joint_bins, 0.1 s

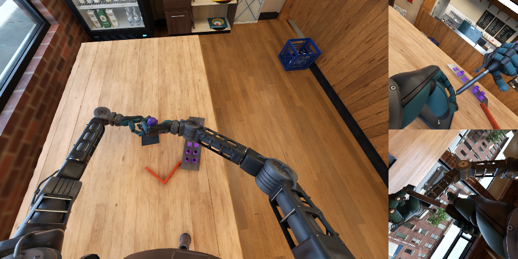R joints 49 7 -78 75 -8 33 -29, 474 268 211, 55 82 16, -83 53 16, 0, tips 66 95 79, 21 30 72, 5 27 64, -12 29 63. L joints 19 41 -17 67 114 -89 -18, 459 287 67, -59 -72 -37, -79 60 10, 0, tips 17 -38 106, 19 -51 107, 7 -45 63, -11 -43 56. Torso joints 325. Base. Head 7 66. Camera 219 7 706, 41 5 -91, 12 -99 0

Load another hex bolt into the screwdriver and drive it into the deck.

128 128 128 128 128 128 128 0 128 128 128 128 128 128 128 128 128 128 128 128 127 129 129 130 128 129 128 0 128 128 128 128 128 128 128 128 128 128 128 128 128 128 128 128 128 128
